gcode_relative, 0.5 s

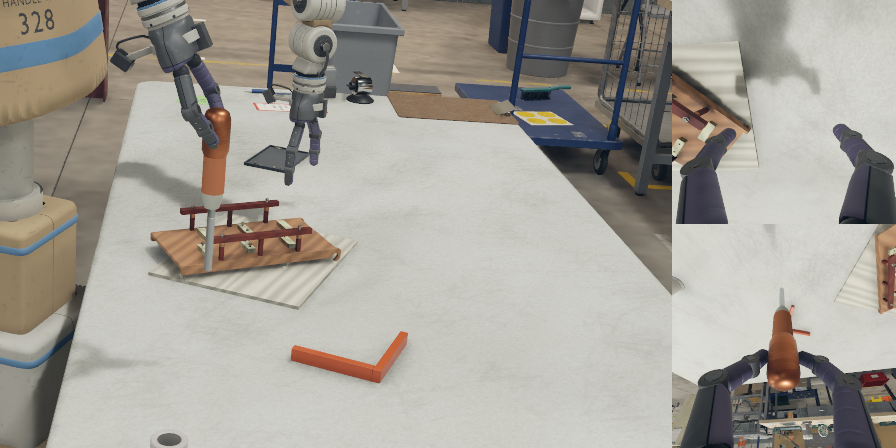R 440 -214 332, 43 10 -90, -14 99 4, 29, tips 0 -24 145, 0 21 146. L 390 384 98, 0 0 -100, 6 100 0, 114, tips 0 66 146, 0 -65 147. Base. Camera 912 -1478 739, -22 91 -36, 96 27 9

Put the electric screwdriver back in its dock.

T1 G91 G1 X10.2 Y-65.2 Z-2.6 A-0.1 B0.2 C-2.8 S13.7
T2 G91 G1 X0.0 Y-0.2 Z0.1
